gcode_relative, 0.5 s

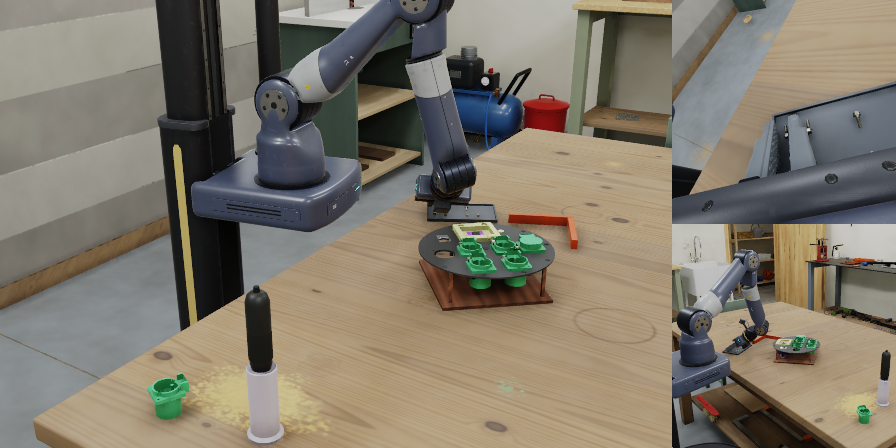R 341 139 23, -37 73 -57, 92 37 -12, 12. Base. Camera 808 -1482 652, -37 85 -38, 92 39 -2

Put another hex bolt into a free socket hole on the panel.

G91 G1 X0.1 Y-0.1 Z-2.8 A0.0 B0.0 C0.0 S8.3
